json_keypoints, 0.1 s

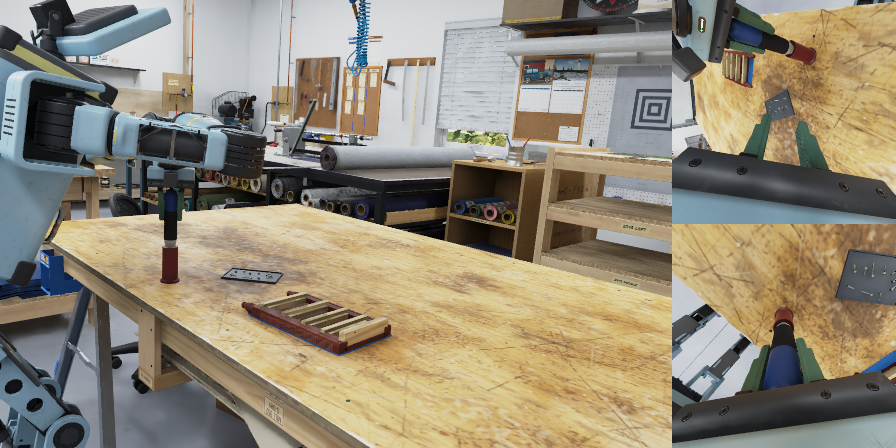R 348 -106 172, -1 0 -100, 87 -49 -1, 32. L 450 47 230, 1 -70 -71, -1 71 -70, 33. Base. Camera -291 -1409 447, 67 72 -19, 74 -67 6
{"right": {"points": [349.3, -106.8, 291.6, 325.7, -93.6, 171.8, 371.0, -119.2, 171.3]}, "left": {"points": [448.7, 131.7, 315.2, 449.6, 66.4, 211.0, 450.0, 28.4, 248.6]}, "base": [0.0, 0.0, 0.000]}

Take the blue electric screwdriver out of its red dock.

{"right": {"points": [349.1, -106.8, 311.9, 339.6, -101.4, 192.0, 357.0, -111.3, 191.8]}, "left": {"points": [448.3, 132.0, 315.5, 449.3, 66.6, 211.3, 449.6, 28.6, 248.9]}, "base": [0.0, -0.1, 0.000]}
